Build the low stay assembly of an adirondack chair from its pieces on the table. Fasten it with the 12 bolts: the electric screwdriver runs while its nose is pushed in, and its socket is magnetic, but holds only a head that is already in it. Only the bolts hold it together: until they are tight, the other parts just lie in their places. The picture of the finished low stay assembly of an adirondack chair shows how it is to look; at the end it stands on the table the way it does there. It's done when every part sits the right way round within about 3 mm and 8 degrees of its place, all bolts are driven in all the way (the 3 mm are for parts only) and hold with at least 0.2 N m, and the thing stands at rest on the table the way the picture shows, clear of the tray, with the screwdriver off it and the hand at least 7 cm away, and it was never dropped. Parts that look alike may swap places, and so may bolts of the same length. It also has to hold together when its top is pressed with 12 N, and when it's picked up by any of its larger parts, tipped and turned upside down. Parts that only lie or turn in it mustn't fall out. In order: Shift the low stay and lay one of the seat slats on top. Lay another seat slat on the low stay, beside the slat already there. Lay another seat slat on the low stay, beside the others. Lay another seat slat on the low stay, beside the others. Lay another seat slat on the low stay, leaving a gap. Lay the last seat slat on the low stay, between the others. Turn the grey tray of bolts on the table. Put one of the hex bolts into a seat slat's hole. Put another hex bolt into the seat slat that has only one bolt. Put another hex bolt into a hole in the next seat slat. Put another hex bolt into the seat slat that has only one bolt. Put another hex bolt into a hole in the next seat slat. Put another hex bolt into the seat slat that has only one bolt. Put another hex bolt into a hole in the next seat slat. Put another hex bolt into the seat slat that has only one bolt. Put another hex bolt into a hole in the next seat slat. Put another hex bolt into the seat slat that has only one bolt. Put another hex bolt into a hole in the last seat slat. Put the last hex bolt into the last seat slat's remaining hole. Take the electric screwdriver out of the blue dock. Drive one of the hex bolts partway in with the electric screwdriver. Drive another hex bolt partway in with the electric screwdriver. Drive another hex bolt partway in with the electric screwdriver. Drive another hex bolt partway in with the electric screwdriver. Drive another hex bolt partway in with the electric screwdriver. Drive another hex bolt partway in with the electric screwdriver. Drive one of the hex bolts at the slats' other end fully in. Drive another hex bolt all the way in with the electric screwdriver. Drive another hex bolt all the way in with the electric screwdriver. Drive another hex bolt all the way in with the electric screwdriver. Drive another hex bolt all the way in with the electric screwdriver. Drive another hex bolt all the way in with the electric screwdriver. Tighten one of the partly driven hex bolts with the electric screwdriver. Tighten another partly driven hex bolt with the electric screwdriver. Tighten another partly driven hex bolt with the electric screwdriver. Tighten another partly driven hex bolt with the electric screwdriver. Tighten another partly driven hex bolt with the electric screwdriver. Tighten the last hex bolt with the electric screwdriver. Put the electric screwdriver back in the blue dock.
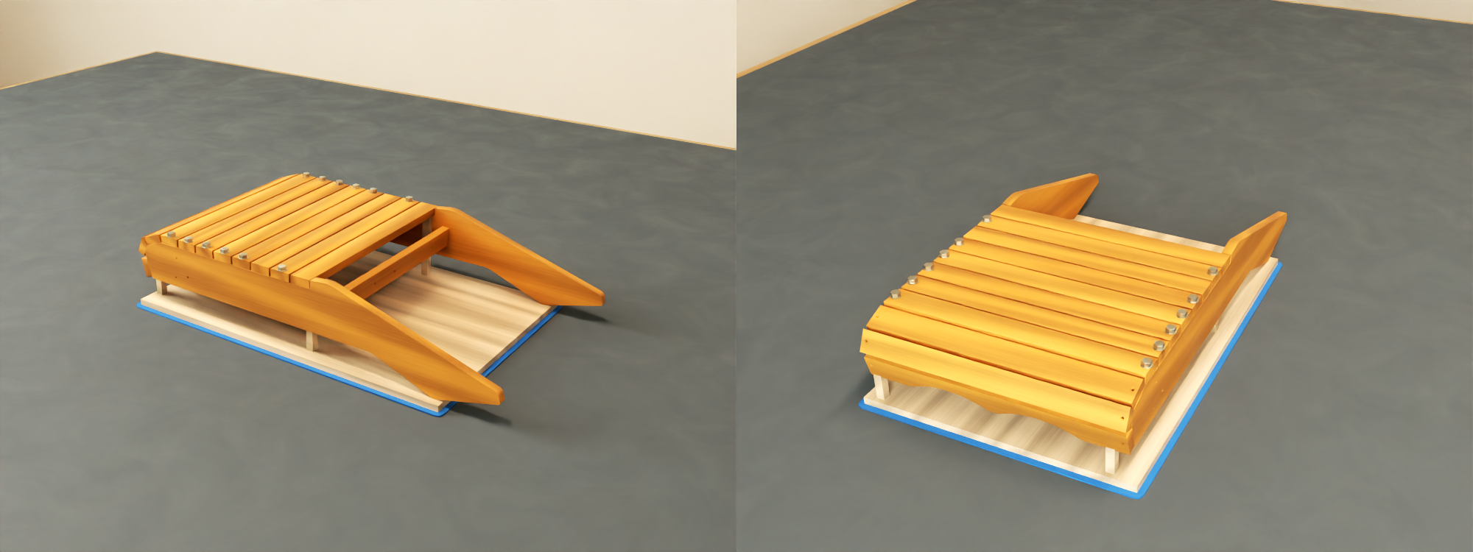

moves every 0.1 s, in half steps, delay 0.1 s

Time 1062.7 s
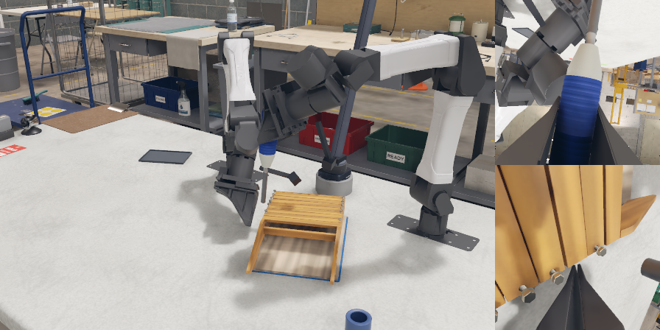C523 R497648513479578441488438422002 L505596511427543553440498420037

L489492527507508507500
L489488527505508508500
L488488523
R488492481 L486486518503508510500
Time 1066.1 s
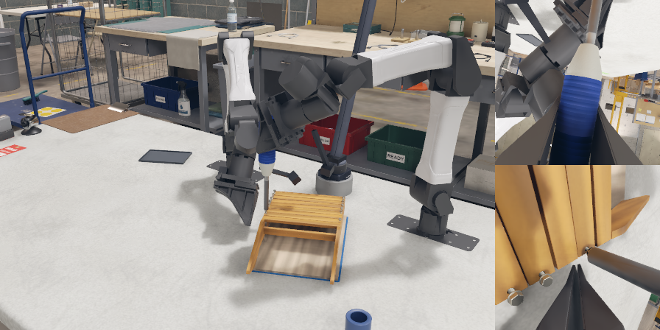C523 R497647512479577440488437424002 L505601513431546556439504421037

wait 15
L482460502498504516500
L488440503496504524500
L494424505495504529500
L494420505495506531500
L494420505
L494422501495504529500
L492426499
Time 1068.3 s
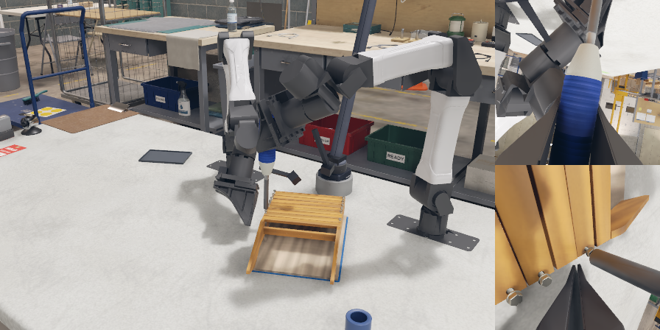C523 R497647512479577440488437424002 L505600513430545555439503421037

L490430499
hold
hold
L490432499
hold
L490432499495504527500
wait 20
L488440499496504524500
L484454500498504520500
L480464500498504518500
L478468498500504516500
L478472498499504514500
L479476496499504512500
L479476496
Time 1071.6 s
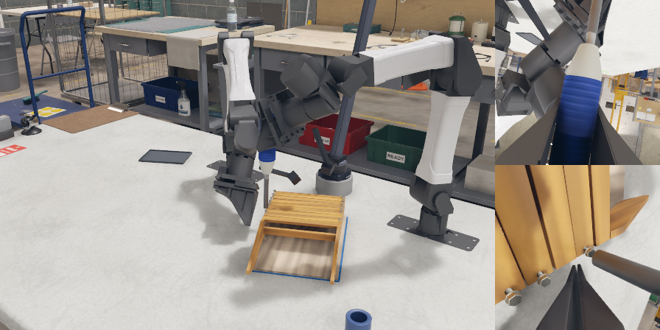C523 R497647512479577440488437424002 L505600513430546555439503421037

hold
hold
hold
hold
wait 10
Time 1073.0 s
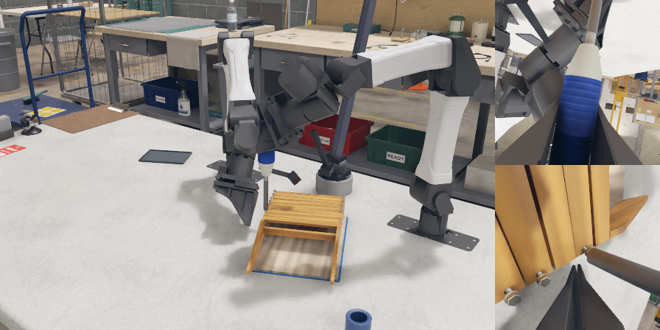C523 R497647512479577440487437424002 L505601513431546555439504421037

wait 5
L486456499498504518500
L488434503495504527500
L490424505495506531500
L492420505
L492422503493506531500
L490422499491506531500
L490426497491506531500
hold
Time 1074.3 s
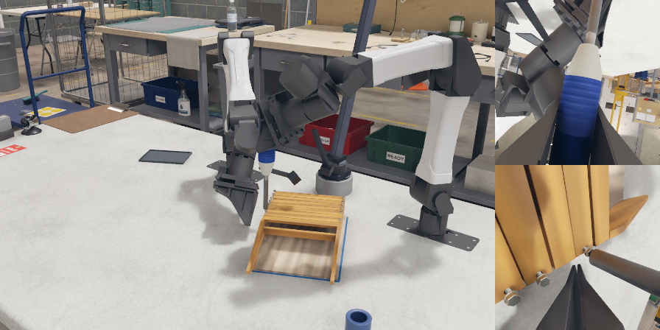C523 R497647511479577440487437424002 L505600513430545555439503421037

L490428497495504529500
L492428499499500526500
L494428499500500524500
hold
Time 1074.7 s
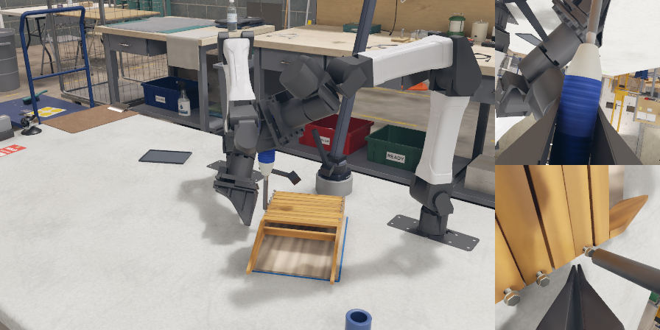C523 R497647511479577440487437424002 L505600512430545555439503420037

hold
hold
hold
hold
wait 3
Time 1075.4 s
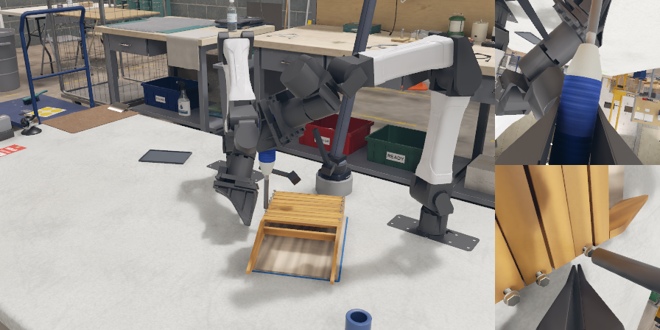C523 R497647511479577440487436424002 L505600513430545555440504420037

hold
hold
hold
hold
hold
hold
hold
hold
hold
hold
hold
hold
L490434505
L487440511496506524500
L485444514496508522500
L485446514
hold
hold
hold
hold
L485444510
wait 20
L485446508
L482454506498506520500
L480462502498504518500
L480466500500504516500
L480470500499504514500
L478474498
L478476498499504512500
hold
hold
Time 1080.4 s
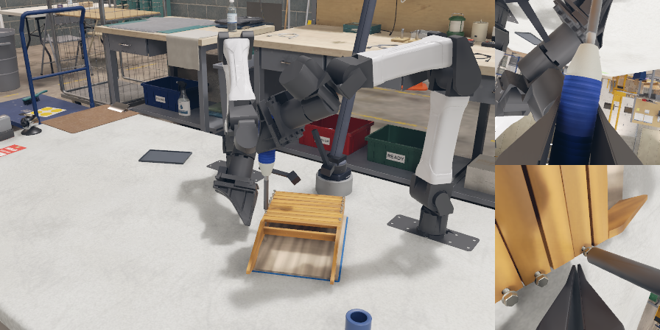C523 R497647511479577440487436424002 L505601513430546555440505420037

hold
hold
hold
hold
hold
